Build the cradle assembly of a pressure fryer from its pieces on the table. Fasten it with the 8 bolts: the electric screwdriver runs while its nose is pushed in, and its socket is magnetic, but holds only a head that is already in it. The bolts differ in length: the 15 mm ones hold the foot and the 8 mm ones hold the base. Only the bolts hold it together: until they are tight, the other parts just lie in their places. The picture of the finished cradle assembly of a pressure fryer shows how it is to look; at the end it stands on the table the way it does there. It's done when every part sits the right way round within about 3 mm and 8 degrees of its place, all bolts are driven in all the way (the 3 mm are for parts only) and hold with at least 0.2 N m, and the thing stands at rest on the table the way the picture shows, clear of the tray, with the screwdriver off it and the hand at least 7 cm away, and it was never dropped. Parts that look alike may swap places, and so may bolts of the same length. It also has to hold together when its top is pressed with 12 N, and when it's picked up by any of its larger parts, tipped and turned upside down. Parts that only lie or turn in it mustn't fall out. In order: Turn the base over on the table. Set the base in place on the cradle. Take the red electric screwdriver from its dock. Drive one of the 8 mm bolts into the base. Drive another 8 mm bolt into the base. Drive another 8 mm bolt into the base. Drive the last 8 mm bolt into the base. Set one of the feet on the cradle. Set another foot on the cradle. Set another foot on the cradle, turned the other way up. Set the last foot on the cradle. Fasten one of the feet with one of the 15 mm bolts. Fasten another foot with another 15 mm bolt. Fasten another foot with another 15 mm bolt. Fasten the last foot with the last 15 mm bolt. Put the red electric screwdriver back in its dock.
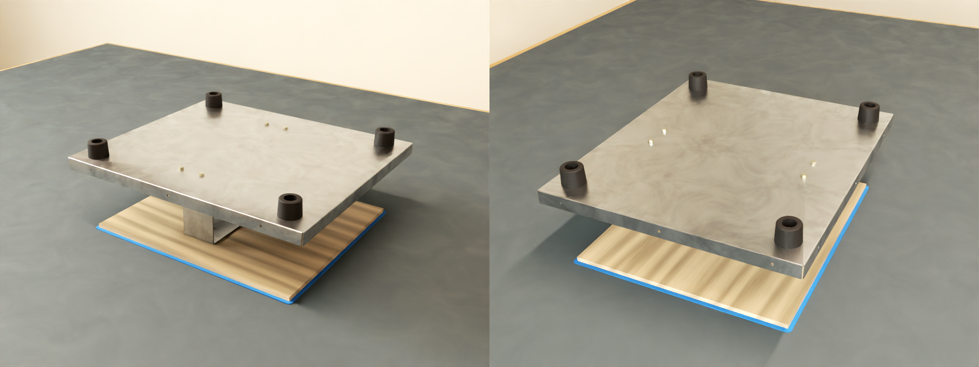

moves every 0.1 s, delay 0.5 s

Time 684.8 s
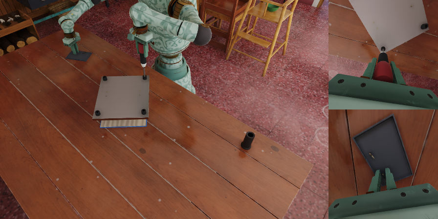C548 R347743601501600500455500411014e381674663 L470681505499600500424499565037e539643487

hold
hold
L501505499
hold
R500497499
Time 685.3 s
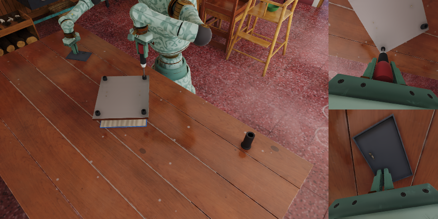C548 R347743601501600500455500411006e381674663 L470681506498600500424498565037e539643488

R500492499 L499505499
R502491494
R505494487 L500506499
R506499486
R504502491
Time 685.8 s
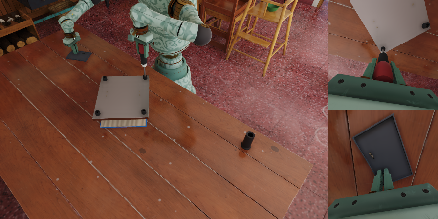C548 R347743601501600500455500411006e381674663 L471682505500600500424500565037e539643487

R502505496
R501506499500500500509
R500505500 L501505500
R500502500
L500505500
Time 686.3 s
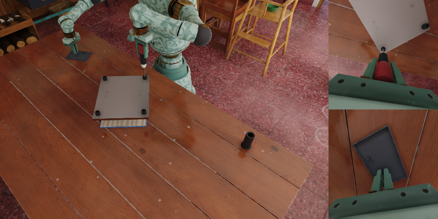C548 R349740597501600500455500411006e381673660 L470682505499600500424499565037e539643487

L500505500
hold
hold
R500496499
R500491499500500500497 L500505500
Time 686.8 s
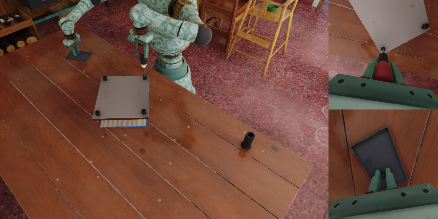C548 R349742596501600500455500411015e382674659 L471682505499600500424499565037e539643487

R496489501 L500506500
R491490504500500500497
R487493506
R487496506
R491499504
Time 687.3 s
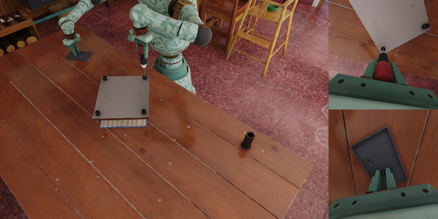C548 R349741596501600500455500411015e381674659 L470682505499600500424500565037e539643487

L501506499
hold
hold
hold
hold
